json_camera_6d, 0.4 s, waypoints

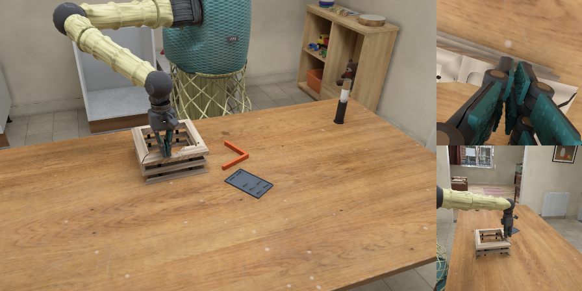R -181 13 1249, 1 87 49, -93 19 -32, 5. Base. Camera 816, 1 -84 -54
{"arm": {"position": [-0.181, 0.013, 1.249], "rotation": [0.373, 0.454, -0.809, -0.928, 0.192, -0.320], "gripper": 0.005}, "base": [0.000, 0.000, 0.000]}

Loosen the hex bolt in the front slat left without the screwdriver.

{"arm": {"position": [-0.174, 0.011, 1.255], "rotation": [0.737, 0.323, -0.594, -0.676, 0.390, -0.626], "gripper": 0.000}, "base": [0.000, 0.000, 0.000]}
